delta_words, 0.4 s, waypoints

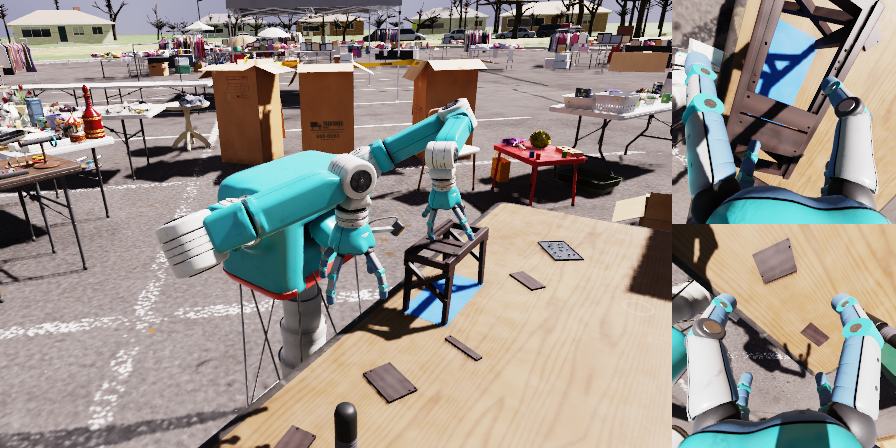R 20 444 786, -1 100 1, -58 0 -81, 124, tips 0 -69 123, 69 0 123, 0 69 123, -69 0 123. L 289 495 1168, 16 98 14, 84 -21 51, 99, tips 0 59 127, 89 0 115, 0 -53 128, -89 0 114. Base. Camera 722, -1 38 93, 100 2 0

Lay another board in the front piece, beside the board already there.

R right 0 close 1t500500500i500500500m500500500r500500500 L right 4 down 4 away 5 cw 18 tipleft 3 close 14t500493498i493500505m500507497r509500505 B500500500
